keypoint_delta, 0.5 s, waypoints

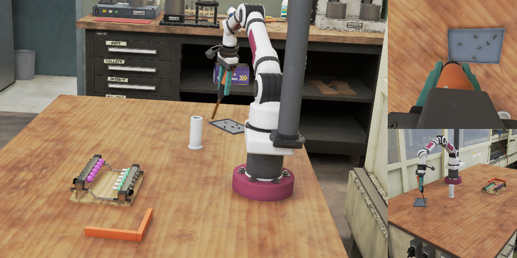R 134 515 2032, -4 98 18, 48 18 -86, 32. Camera 652, 1 31 95, 100 -5 0

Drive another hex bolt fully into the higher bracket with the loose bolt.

R583531463447479500395471552
